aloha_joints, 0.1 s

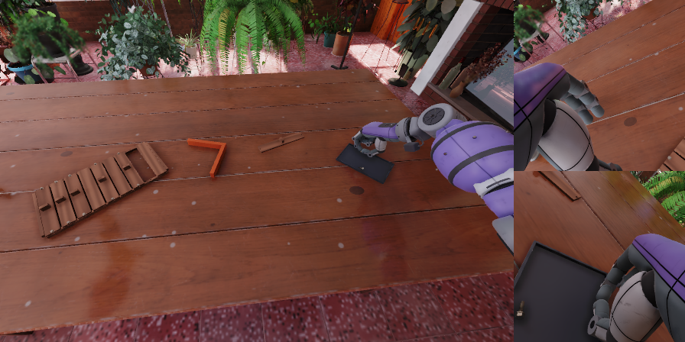R joints 73 47 -30 58 82 -56 -46, 626 -392 1, 8 4 -100, 86 51 9, 0, tips 18 41 105, 19 54 107, 6 45 64, -10 42 57. L joints 93 61 -20 68 56 -87 4, 575 539 247, -2 -5 -100, -96 -27 4, 58, tips 15 -10 124, 21 -83 125, 4 -83 125, -12 -84 122. Torso joints 356. Base. Head -5 50. Camera 184 -7 471, 64 -6 -77, -9 -100 0
[1.616, 1.058, -0.356, 1.183, 0.971, -1.525, 0.076, 0.60, 0.015, -0.010, 0.124, 0.021, -0.083, 0.125, 0.004, -0.083, 0.125, -0.012, -0.084, 0.122, 1.271, 0.822, -0.519, 1.005, 1.436, -0.983, -0.802, 0.00, 0.018, 0.041, 0.105, 0.019, 0.054, 0.107, 0.006, 0.045, 0.064, -0.010, 0.042, 0.057, 0.356, 0.000, 0.000, 0.000, -0.090, 0.874]

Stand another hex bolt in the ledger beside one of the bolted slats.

[1.616, 1.058, -0.356, 1.183, 0.971, -1.525, 0.075, 0.60, 0.015, -0.010, 0.124, 0.021, -0.083, 0.125, 0.004, -0.083, 0.125, -0.012, -0.084, 0.122, 1.273, 0.826, -0.517, 1.010, 1.437, -0.988, -0.798, 0.00, 0.018, 0.044, 0.104, 0.020, 0.050, 0.105, 0.006, 0.045, 0.063, -0.010, 0.043, 0.057, 0.356, 0.000, 0.000, 0.000, -0.089, 0.874]
